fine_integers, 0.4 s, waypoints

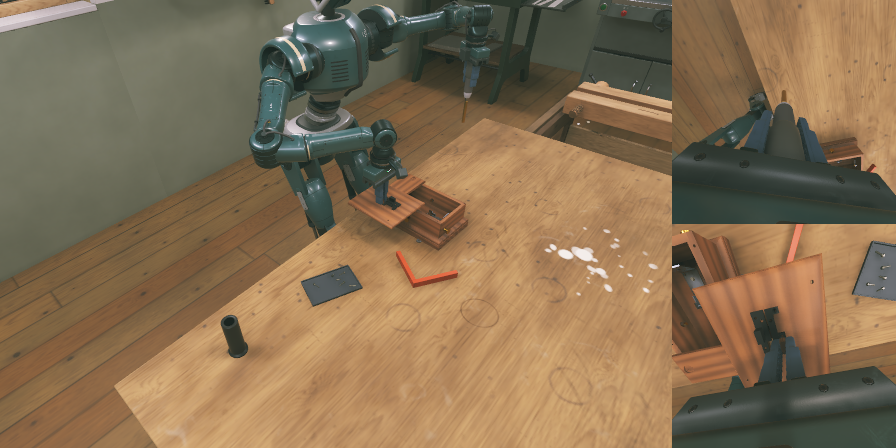R 440 -227 150, -1 0 -100, -2 -100 0, 7. L 369 329 305, 0 0 -100, 87 -49 0, 35. Base. Camera 1068 -1014 905, -55 53 -65, 72 70 -5
44014,-22735,14986,-31383,316,96,708,36940,32941,30502,-27089,-15870,38,3531,0,0,0

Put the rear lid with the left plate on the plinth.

49817,-12745,15448,-31373,314,33,0,36935,32946,30590,-27079,-15870,63,27,-4,-12,0
